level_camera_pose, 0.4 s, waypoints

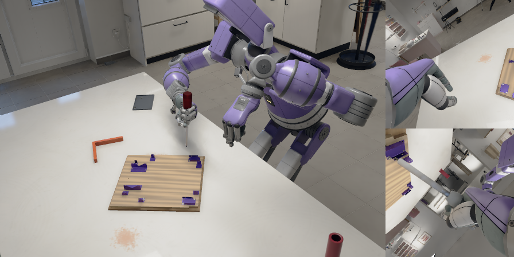R -95 779 1245, -41 -3 -91, 91 8 -41, 0, tips 35 64 102, 20 40 65, 6 40 64, -10 38 58. L 85 664 947, 0 100 0, 68 0 73, 5, tips 15 -32 124, 15 -62 125, 7 -44 74, -10 -41 66. Base. Camera 983, -3 55 84, 100 6 0
R476695561459497409591508459000t500500500i500500500m500500500r500500500 L521666487500600500568500573005t500500500i500500500m500500500r500500500 B500500500

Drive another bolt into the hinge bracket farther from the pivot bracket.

R486700554465502406594503465000i500507494m499508495r500504497 Lt500501500
